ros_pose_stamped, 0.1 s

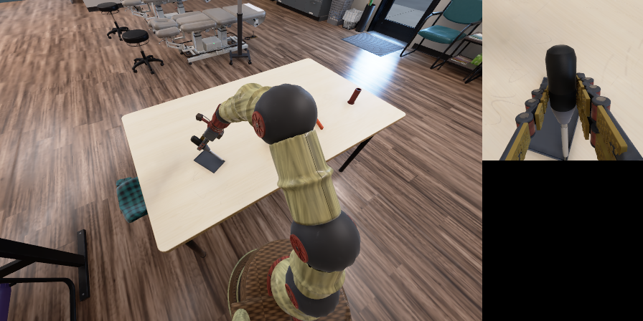R 672 303 110, 22 49 -84, 92 -40 1, 36. Base. Camera 51 184 793, 58 -8 -81, -13 -99 0
pose: {position: {x: 0.6715, y: 0.3033, z: 0.1096}, orientation: {x: -0.801, y: -0.528, z: -0.236, w: 0.152}}
gripper: {position: 0.0356}
base: {forward: 0.0000, left: 0.0000, turn_left: 0.000}

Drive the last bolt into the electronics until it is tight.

pose: {position: {x: 0.6733, y: 0.3088, z: 0.1064}, orientation: {x: -0.806, y: -0.532, z: -0.218, w: 0.141}}
gripper: {position: 0.0000}
base: {forward: -0.0001, left: 0.0001, turn_left: 0.000}
